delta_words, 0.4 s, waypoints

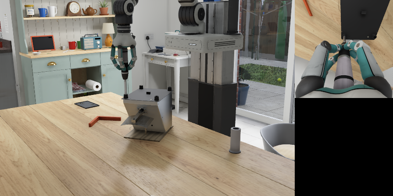R -105 242 1522, -2 100 -1, 28 0 -96, 26, tips 0 -20 146, 18 -11 145, 18 12 145, -6 20 146, -20 1 145. Base. Camera 571, -1 24 97, 100 2 0

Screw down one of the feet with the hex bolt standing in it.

R down 4 tipaway 0 close 16t503514492i479524481m473482480r500475488l532491480 B500500500
